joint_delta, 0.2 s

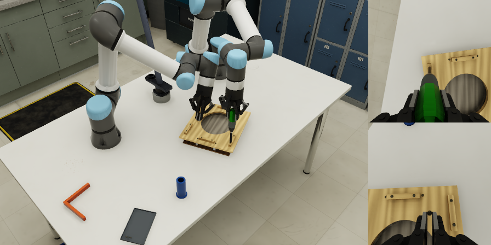R joints 42 10 111 110 115 114, 383 -83 142, 15 -43 -89, -94 -34 1, 6. L joints 32 25 77 103 90 -43, 554 -49 226, 2 -2 -100, -97 -26 -1, 30. Camera 1286 -1002 1202, -56 51 -65, 69 72 -3

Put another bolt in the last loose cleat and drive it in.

R524529460453505498494 L500501505504501500488
